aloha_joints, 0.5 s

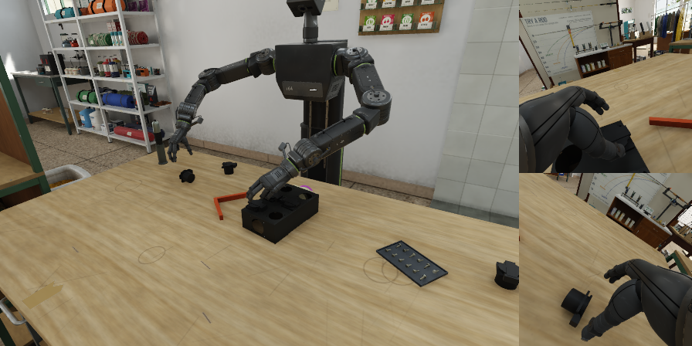R joints 52 68 -72 95 59 -38 43, 549 -346 110, 1 19 -98, 100 -5 0, 80, tips 12 -7 104, 20 86 105, 6 86 105, -9 34 55, -18 33 50. L joints 64 36 -84 66 91 -18 21, 673 135 116, 9 -55 -83, -98 9 -17, 57, tips 12 -4 104, 20 -74 105, 6 -75 105, -9 -34 55, -17 -33 50. Torso joints 747. Base. Camera 1345 639 577, -73 -54 -42, -57 82 -5
[1.116, 0.634, -1.464, 1.148, 1.585, -0.307, 0.359, 0.71, 0.012, -0.004, 0.104, 0.020, -0.074, 0.105, 0.006, -0.075, 0.105, -0.009, -0.034, 0.055, -0.017, -0.033, 0.050, 0.907, 1.194, -1.250, 1.662, 1.022, -0.655, 0.752, 0.99, 0.012, -0.007, 0.104, 0.020, 0.086, 0.105, 0.006, 0.086, 0.105, -0.009, 0.034, 0.055, -0.018, 0.033, 0.050, 0.747, 0.000, 0.000, 0.000]

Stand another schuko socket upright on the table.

[1.116, 0.634, -1.463, 1.147, 1.586, -0.307, 0.357, 0.71, 0.012, -0.004, 0.104, 0.020, -0.074, 0.105, 0.006, -0.075, 0.106, -0.009, -0.034, 0.055, -0.017, -0.033, 0.050, 0.871, 1.179, -1.253, 1.641, 0.980, -0.623, 0.802, 0.99, 0.012, -0.007, 0.104, 0.020, 0.086, 0.105, 0.006, 0.086, 0.105, -0.009, 0.034, 0.055, -0.017, 0.033, 0.050, 0.747, 0.000, 0.000, 0.000]
